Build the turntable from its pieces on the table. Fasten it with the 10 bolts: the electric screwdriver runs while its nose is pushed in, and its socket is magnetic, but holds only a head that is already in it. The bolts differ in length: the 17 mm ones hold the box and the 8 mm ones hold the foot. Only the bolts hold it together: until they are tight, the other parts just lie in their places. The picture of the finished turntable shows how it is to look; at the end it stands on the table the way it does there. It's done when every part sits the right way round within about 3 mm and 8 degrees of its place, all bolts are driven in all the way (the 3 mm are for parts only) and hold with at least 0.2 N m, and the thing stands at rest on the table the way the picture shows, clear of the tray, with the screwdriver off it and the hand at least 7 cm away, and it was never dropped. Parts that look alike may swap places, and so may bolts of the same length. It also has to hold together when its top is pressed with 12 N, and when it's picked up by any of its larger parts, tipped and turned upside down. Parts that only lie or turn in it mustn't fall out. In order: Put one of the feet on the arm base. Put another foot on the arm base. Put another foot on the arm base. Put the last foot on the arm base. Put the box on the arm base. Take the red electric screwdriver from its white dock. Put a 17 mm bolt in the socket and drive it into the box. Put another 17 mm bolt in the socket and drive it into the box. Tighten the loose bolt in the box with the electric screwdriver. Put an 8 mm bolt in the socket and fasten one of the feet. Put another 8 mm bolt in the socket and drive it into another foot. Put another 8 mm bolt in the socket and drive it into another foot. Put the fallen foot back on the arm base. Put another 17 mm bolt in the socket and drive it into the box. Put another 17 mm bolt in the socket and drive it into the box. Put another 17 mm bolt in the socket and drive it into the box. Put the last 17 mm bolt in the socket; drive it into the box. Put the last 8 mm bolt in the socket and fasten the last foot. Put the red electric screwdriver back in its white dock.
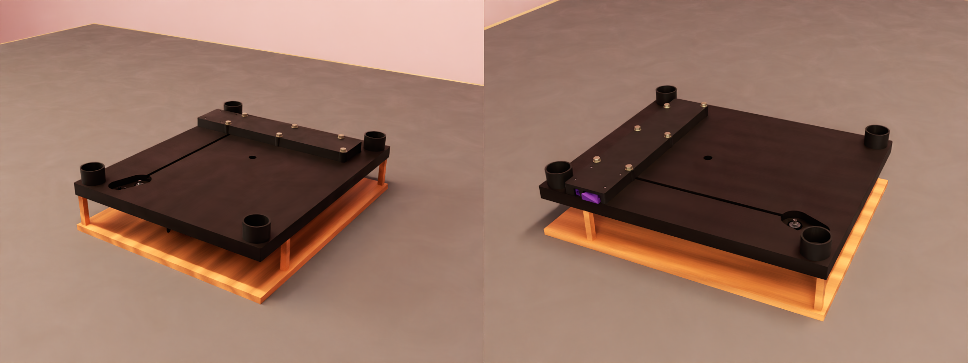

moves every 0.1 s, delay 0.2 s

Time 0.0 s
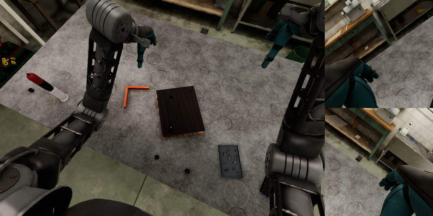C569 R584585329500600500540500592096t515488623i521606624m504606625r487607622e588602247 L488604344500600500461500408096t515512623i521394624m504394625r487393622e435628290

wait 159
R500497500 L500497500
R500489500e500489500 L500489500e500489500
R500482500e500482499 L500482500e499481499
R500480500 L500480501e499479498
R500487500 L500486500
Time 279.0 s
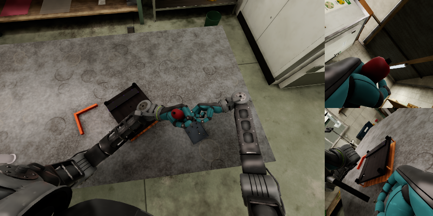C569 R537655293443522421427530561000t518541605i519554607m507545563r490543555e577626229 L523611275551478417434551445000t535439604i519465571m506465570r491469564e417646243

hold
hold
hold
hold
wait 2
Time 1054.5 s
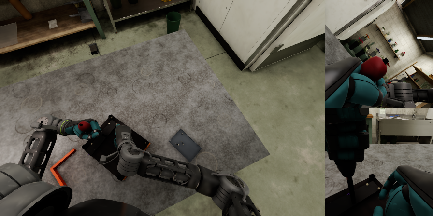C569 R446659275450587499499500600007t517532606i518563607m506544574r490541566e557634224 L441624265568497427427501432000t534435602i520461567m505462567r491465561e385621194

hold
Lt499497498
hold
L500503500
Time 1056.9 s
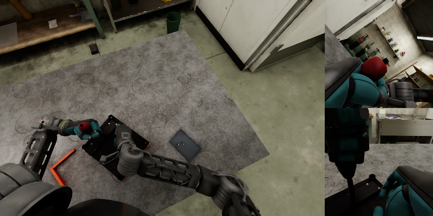C569 R446659275450587499499500600007t517532606i518563607m506544574r490541566e557634224 L441625265568497427427501432000t534435602i520461567m505462567r491465561e385621194

L501503500m500493491
hold
L500503500
Lr499493493
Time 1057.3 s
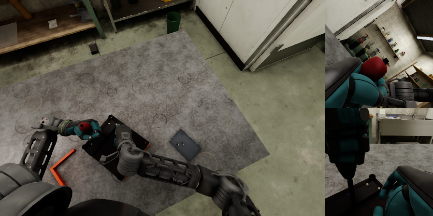C569 R446659275450587499499500600007t517532606i518563607m506544574r490541566e557634224 L441625264568497427427501432000t534435602i520461567m505462567r491465561e386621194

hold
L500504499
Lt499497497
L501503499
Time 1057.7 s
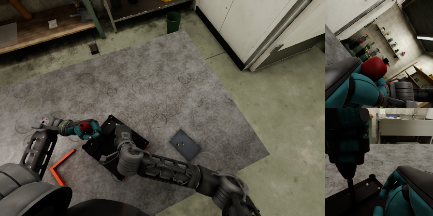C569 R446659275450587499499500600007t517532606i518563607m506544574r490541566e557634224 L441625265568497427427501432000t534435603i520461567m505462567r490465561e385621194

hold
Lr499492494
L500503500
hold
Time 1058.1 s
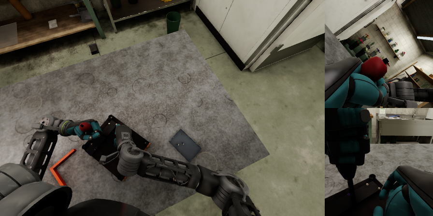C569 R446659275450587499499500600007t517532606i518563607m506544574r490541566e557634224 L441626264569498427427501431000t534435602i520461567m505462567r490465561e386621194

hold
L500504500
Lm501494491
hold
L500500500499500500500
hold
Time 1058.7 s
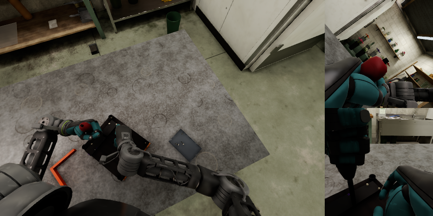C569 R446659275450587499499500600007t517532606i518563607m506544574r490541566e557634224 L441626264568498427427501432000t534434601i520461567m506462567r490465561e386621194

hold
Lm500494491
hold
Lt499498499
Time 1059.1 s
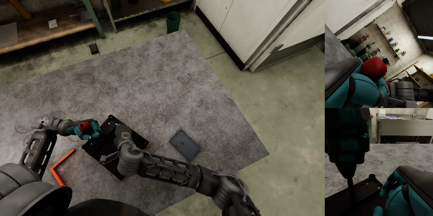C569 R446659275450587499499500600007t517532606i518563607m506544574r490541566e557634224 L441625264568498427427501432000t534434601i520461567m506462567r490465561e385621194

Lm499494491
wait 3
L500501500499499499500
L501499501500497499500
L501495501500497500500
L501492501500497501500r500492493
L500491501
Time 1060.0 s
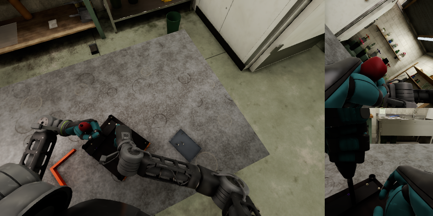C569 R446659275450587499499500600007t517532606i518563607m506544574r490541566e557634224 L441625265570498428428501430000t534435602i520461567m505462567r490465561e386621193

hold
Lm501493491
hold
hold
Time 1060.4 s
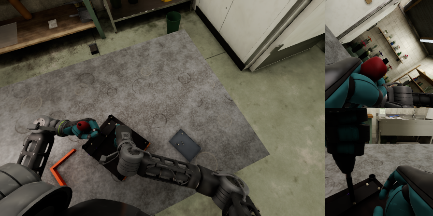C569 R446659275450587499499500600007t517532606i518563607m506544574r490541566e557634224 L441622265572498430430500428000t534435602i520461567m505462567r491465561e386620192

hold
Lt499497499
hold
hold
Lt499497498
hold
Lm500494491
Lt499497497
hold
Lr499492494
hold
hold
hold
Lm499493491
Li501493489
hold
hold
hold
hold
Lt499498499m500494491
hold
Lm501493491
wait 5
Lt499497499
hold
hold
hold
hold
Lt499497497
hold
hold
Lr499492493
hold
Lm500493491
hold
Lr500492493
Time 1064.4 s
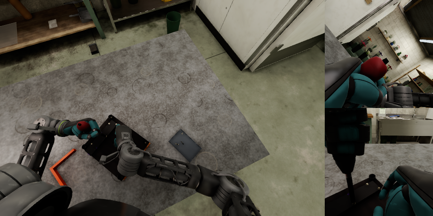C569 R446659275450587499499500600007t517532606i518563607m506544574r490541566e557634224 L441622265572498430430500428000t534435601i520461567m506462567r491465561e386620192

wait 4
Lm499493491
hold
Lr499492494
Lt499497499
hold
Lm500493491
hold
hold
Lm501493491
hold
hold
R502497500 L500496500t498497497
R505491500 L500491500i502492490
R510485500500499500500 L501481502501500500500
R515481500500497499500 L503468504t499497498
R520484501501492498500 L508461510501501499500
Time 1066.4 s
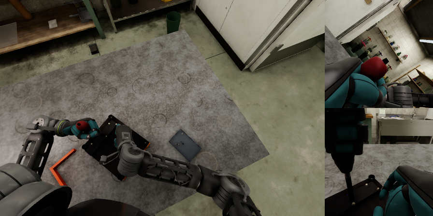C569 R447657274450587499499500600007t517532606i518563607m506544574r490541566e558633224 L441621265572498430430500428000t534435602i520461567m506462567r490465561e386620192

R523491502501486497500 L514461518502502497500
R524499503501483496500e534481510 L520468526502502495500
R522504503501482496500 L523479533502503495500i501492489
R521507502501481496500 L525489536502503494500m500493491
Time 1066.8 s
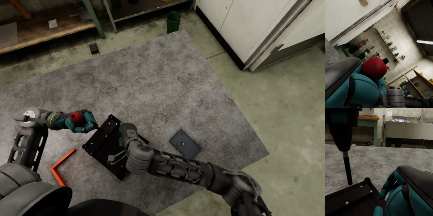C569 R455651274453588495487499599007t517532606i518563607m506544574r490541566e567630226 L445606269571497429429503429000t534435601i521461567m506462567r490465561e383621198

R521506503501481497500 L526497537502503494500
R522504503502481497500 L527499536502503494500t499497499
R521504502502481497500 L529495536502503494500
R520504502502482497500 L528490536503503494500m499493491
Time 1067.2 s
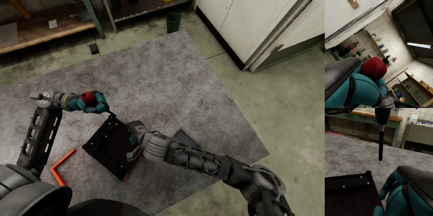C569 R464653275461591484461499592007t517532606i518563607m506544574r490541566e579621230 L455600283566492425426511433000t534435601i520461567m506462567r490465561e383629219

R519504502503482497500 L526488535503503494500
R519503501503481497500e517475509 L525487535502502494500
R521503501503481497500 L526486535501502494500
R521501501503481498500 L524486532502502495500i501492489
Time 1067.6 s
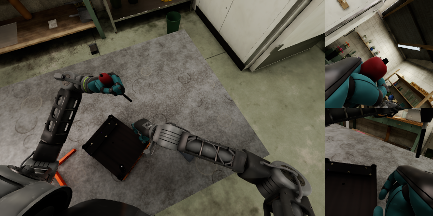C569 R473655275471593479437498578007t517532606i518563607m506544574r490541566e588612233 L466596299561488421424520438000t534435602i520461567m505462567r490465561e390634240

R520500501503481498500 L518488525502502496500t499497497
R519499500503481498500 L510493515501501498500m500493491
R519500499504481498500 L504497506
R520501499504481499500
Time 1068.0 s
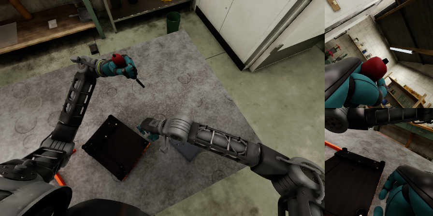C569 R483656276481595476418498557007t517532606i518563607m506544574r490541566e594602235 L476591312557485419424528442000t534435602i520461567m505462567r490465561e399635258

R520501500504481499500
R521501502504481499500t501501500i500499500 L500500500501500500500m501493491
R522500502504481499500t500504499i500496499m500500498r500500498
R522499501504481500500t501506498i501494498m500500497r500500497 L500499500r500492493
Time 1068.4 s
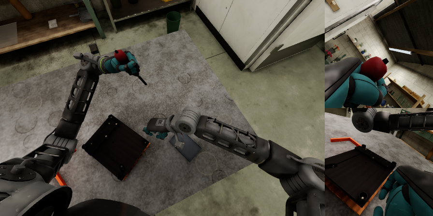C569 R492656275489597477405497532007t517532606i518563607m506544574r490541566e597599235 L477590313556484419424528442000t534434601i520461567m505462567r490465561e401635259

R521499500504481500500t500499501i500500501m500500501r500500501 Lt499498499
R521500500504482500500t500497501m500500502
R521501501504482500500i499503501
R522504501504481500500
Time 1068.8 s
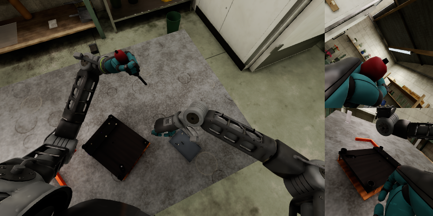C569 R501656276495598481400496504001t518535605i519559607m506544572r490540564e599598234 L477590313556484419424529442000t534434601i520461567m506462567r491465561e401635259

R521507500504481501500e501497501
R521512499503481501500
R521517499503481501500 Lm500493491r499492494
R520523499504481502500
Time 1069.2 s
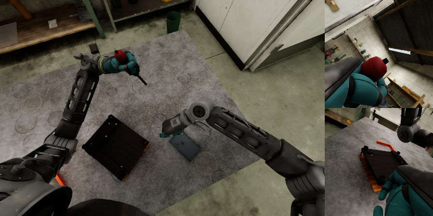C569 R510657276499599486402496479006t518532606i518562608m506544574r490541566e600597233 L477590313556484419424529442000t534435601i520461567m506462567r491465561e401635259

R519528500504481502500
R518528500503483502500 Li500492489
R515523500502487501500 Lt500497499
R510515500502492501500 Lm499493491
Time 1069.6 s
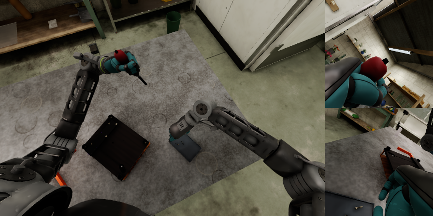C569 R519665276499600491412495453006t518532606i518562608m506544574r490541566e598600233 L477590313556484419424529442000t534435601i520461567m506462567r491465561e401635259

R504507500501496500500
Lt499498499
Lt499500499
Li501493489
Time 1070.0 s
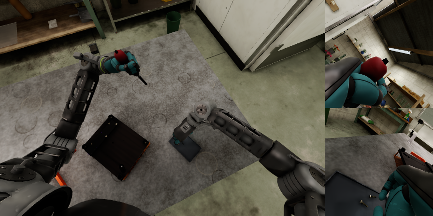C569 R524674276498600493422494438006t518532606i518562608m506544574r490541566e597602233 L477590313556484419424529442000t535434602i520461567m505462567r490465561e401635259

Lm501493491
Lt500499500i502492489
hold
hold
hold
hold
hold
hold
hold
hold
Li501492490
hold
Lm500493491
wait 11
Lr500492494
Li500492490
hold
hold
Li501492490
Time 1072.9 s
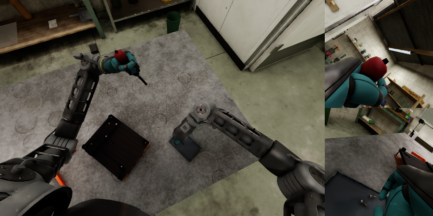C569 R524674276498600493422495438006t518532606i518562608m506544574r490541566e597602233 L477590313556484419424529442000t535436603i520462567m506462567r491465561e401635259

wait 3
Lm499493491
hold
R501501500
R502505496500500501500
R503510492499500501500 Lm500493491r499492493
R504515489499500501500e503504493
R504517489499501502500
R503514492 Li502492490m501493491
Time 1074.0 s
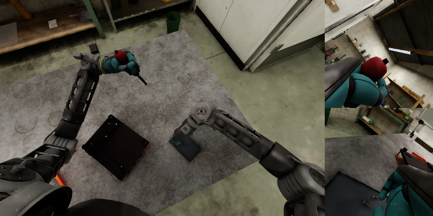C569 R525676274498600493422494438006t518532606i518562608m506544574r490541566e597603231 L477590313556484419424529442000t535436603i520462567m505462567r491465561e401635259

R501510497
R500506500
R500504500
R500502500 Li501492490
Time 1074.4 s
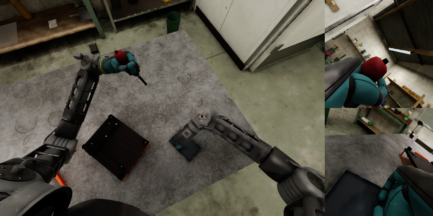C569 R526682271496600492421492439006t518532606i518562608m506544574r490541566e598605229 L477590313556484419424528442000t535436603i520462567m506462567r490465561e401635259

R500502500
Lr500492494
Rt500499501
Rt500499502
hold
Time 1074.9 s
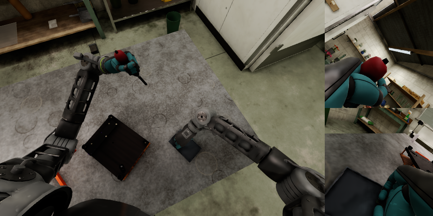C569 R526683271496600492421492439005t518533606i518562608m506544574r490541566e598606229 L477590313556484419424529442000t535436603i520462567m506462567r491465561e401635259

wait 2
Rt500500501i500499500
R499504500t500503499i501496498m500500498r500500498 Lm500493491
R499506500t500505498i501495498m500500497r500500497
Rt500505499i501495498m500500497r500500497 Lr499492494
R498505498m500500497r500500497
Rt500502501i500497500m500500497r500500497
